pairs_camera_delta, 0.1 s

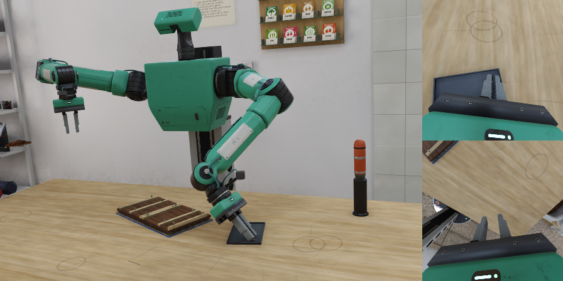R -533 -42 1738, 8 98 20, -94 14 -31, 24. L 109 262 1258, 62 76 -19, -50 20 -84, 6. Base. Camera 528, -8 -98 -19

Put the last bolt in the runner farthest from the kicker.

R: position x=+0 y=+0 z=+0 | L: position x=-1 y=-3 z=+0 rotation rx=-0.1 ry=+0.0 rz=+0.0 grip=-6 | base forward=+0 left=+0 turn_left=+0.0
